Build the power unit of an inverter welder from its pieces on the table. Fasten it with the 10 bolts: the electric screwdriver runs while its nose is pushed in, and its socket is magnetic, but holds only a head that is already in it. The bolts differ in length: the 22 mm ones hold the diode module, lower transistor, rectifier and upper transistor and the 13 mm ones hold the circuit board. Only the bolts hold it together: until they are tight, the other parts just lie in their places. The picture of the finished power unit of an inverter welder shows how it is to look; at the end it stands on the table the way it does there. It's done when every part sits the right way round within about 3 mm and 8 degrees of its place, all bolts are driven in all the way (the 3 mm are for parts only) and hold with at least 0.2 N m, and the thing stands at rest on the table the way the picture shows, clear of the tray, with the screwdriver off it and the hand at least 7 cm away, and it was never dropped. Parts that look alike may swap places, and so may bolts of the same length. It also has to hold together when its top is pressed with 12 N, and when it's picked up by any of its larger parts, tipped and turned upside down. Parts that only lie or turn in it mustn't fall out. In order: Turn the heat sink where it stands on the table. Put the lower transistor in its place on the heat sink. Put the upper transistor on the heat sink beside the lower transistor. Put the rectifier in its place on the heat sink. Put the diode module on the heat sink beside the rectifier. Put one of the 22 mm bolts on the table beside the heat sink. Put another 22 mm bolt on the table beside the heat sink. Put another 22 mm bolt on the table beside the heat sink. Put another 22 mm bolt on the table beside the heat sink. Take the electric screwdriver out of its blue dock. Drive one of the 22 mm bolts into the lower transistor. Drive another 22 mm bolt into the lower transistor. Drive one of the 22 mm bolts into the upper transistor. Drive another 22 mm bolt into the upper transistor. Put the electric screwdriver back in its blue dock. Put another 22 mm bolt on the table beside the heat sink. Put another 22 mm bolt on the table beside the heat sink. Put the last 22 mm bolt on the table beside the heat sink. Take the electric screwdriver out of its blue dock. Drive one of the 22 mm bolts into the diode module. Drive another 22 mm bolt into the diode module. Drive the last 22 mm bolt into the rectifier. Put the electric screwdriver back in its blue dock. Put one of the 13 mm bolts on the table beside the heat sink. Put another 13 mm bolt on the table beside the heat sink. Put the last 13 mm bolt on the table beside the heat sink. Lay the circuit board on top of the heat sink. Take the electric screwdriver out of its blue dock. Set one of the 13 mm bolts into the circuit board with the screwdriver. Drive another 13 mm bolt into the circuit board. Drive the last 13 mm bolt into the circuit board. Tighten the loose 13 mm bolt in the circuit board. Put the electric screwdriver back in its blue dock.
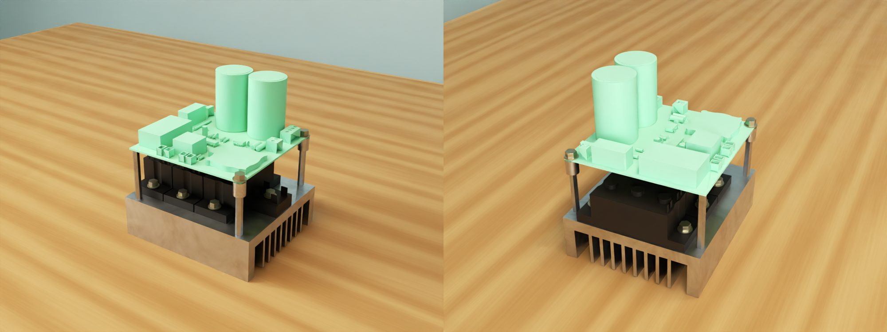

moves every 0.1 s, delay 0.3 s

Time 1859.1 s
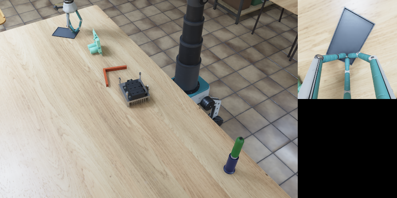C547 R384787665503600499532500595006t500489698i508504698m493504698e458681712

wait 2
R502499500
R502497500
R502492500
R502486500
R503477497500499500500
R507470494500498500500
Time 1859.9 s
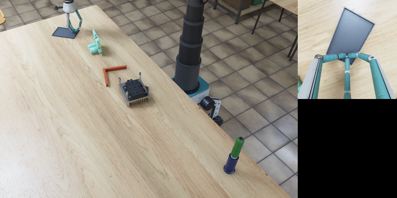C547 R384787665504600499532500595006t500489699i507504698m493504698e458681713

R513463488500495500500
R518459483500492501500
R525457475500488501500e498484515
R531456470500485501500i498497499
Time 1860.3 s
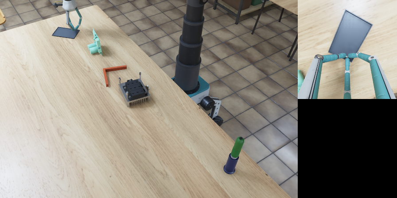C547 R385781664504600499531500595006t500489699i507504698m493504698e458679715

R535457465500483501500
R538459463500482501500
R539463462500481501500i497498499
R541469460500480501500
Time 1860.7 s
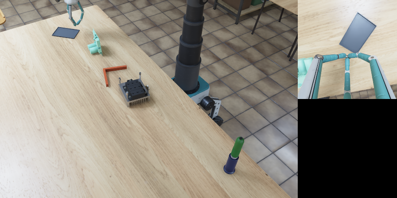C547 R392768657502600499520500598006t500489699i507504698m493504698e457673721

R543477458500479501500
R545484456500478502500e496502488
R546490455500478502500
R548495454500477502500
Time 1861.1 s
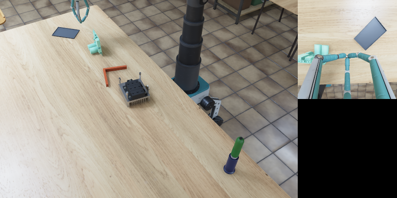C547 R404756644500600500498500600006t500489699i508504698m493504698e457671722

R548498453500476502500
R548499453500476502500
R548498453500476503500e496511470
R550498453501477503500
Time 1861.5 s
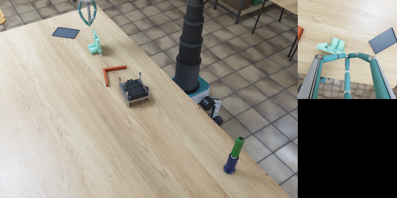C547 R419752629498600500472500596006t500489699i508504698m493504698e455673716

R549498452501477503500
R549500452501476503500m502497499
R549501452501476503500e499512457
R549502452501476503500
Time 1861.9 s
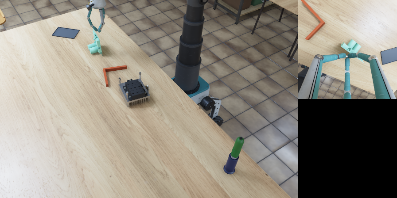C547 R434751613495600499447498585006t500489699i508504698m493504698e454678706

R549502452501477503500
R548503452502477503500i498497499m503498499e503508450
R548503453502477504500
R548503453502477504500
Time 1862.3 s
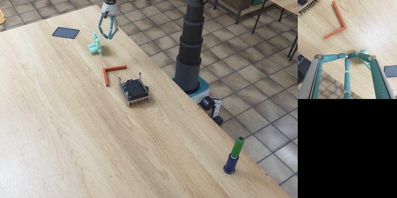C547 R450752597492600499426495567006t500489699i507504698m492504698e453682691

R549505453502476504500
R548504453502476504500e512502446
R548504453502476503500
R548504453502477503500
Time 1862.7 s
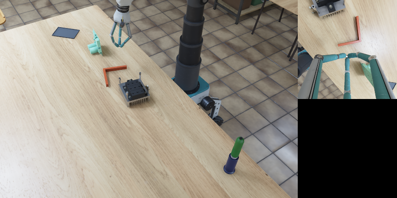C547 R466754581488599499411490545006t500489699i508504698m493504698e455685674

R548505453502477504500e520496445
R548504453502477504500
R548504453503477504500i497498499
R548504453503477504500
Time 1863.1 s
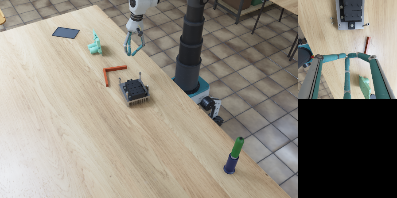C547 R481755565485599498403485518006t500489699i508504698m493504698e460686655

R546507455503478504500e531492449
R543511459502480504500
R536519466502483503500
R529526473501486502500
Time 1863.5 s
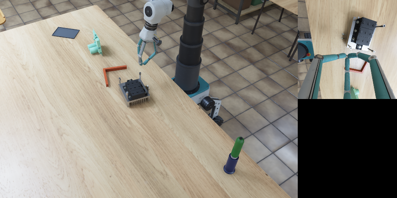C547 R496757549481598497402481491006t500489699i507504698m493504698e468684636

R519532482501491501500
R512533490500494501500
R506529496t500503500e512508496
R503521499i497497499
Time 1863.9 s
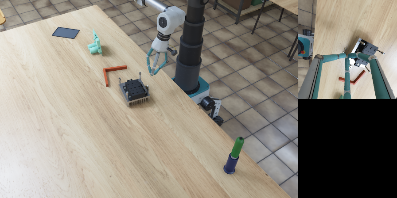C547 R508763537478597496407478471006t500489699i507504698m493504698e479683622

R501512500t500503499
hold
hold
hold
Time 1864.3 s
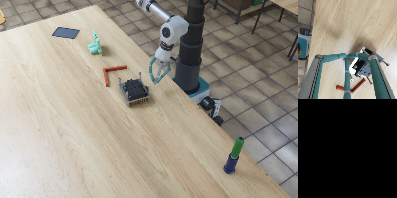C547 R511773534477597495409477466006t500489699i507504699m493504698e484686620

hold
hold
hold
hold
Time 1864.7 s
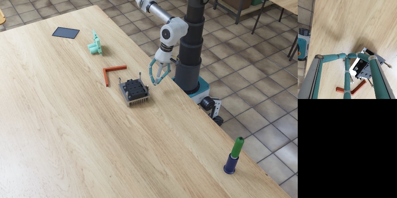C547 R511775534477597495409477466006t500489699i507504699m493504698e484687620

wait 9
Rm502497498
Rm502497499
hold
hold
Ri498497498
hold
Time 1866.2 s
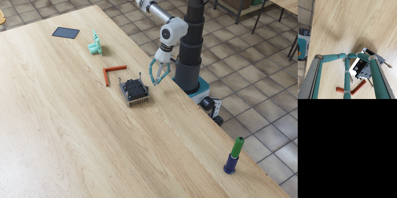C547 R511775534477597495409477466006t500488699i507504699m493503698e484687620

hold
hold
hold
hold
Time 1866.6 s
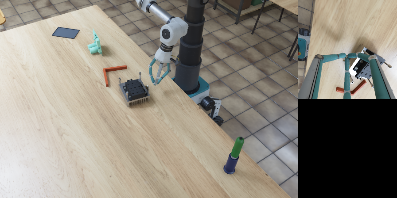C547 R511775534477597495409477466006t500488699i507503698m493503698e484687620

Ri498498499
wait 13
Ri499497500
hold
hold
Ri498498499m502498499
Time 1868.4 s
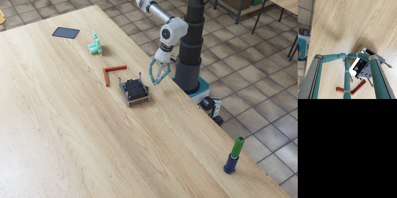C547 R511775534477597495409477466006t500488699i507503698m493503698e484687620

hold
hold
hold
hold
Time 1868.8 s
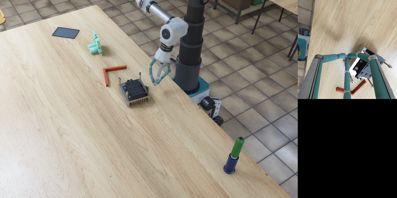C547 R511775534477597495409477466006t500488699i508503699m493503698e484687620

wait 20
Ri498498499
hold
hold
hold
hold
hold
hold
hold
R500501500
R498505499
R495511499501500500500
R491517497
R490521496
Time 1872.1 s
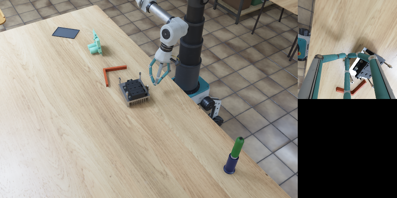C547 R511775534477597495409477466006t500488699i508503698m493503698e484687620

R490523496
R492521497
R495518499
R497513499
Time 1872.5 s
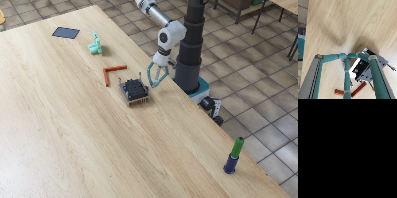C547 R508780534477597496409477466006t500488699i508503698m493503698e486688620

R499508500
R501504500
hold
R501500500
